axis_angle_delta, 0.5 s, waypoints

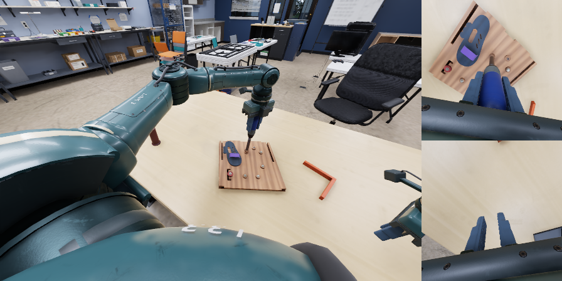R 439 -260 130, 0 0 -100, 87 -49 0, 21. L 587 174 183, 0 0 -100, 87 -50 0, 32. Base. Head 35 43. Camera 96 47 547, 60 42 -68, 57 -82 0

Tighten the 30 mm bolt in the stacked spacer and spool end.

right position: 0.1 0.0 0.0
left position: 0.0 0.0 -0.6; rotation: -1.00 -0.08 0.02 0.3; gripper: 0.0
base: 0.0 0.0 0.0
head: -0.1 0.0
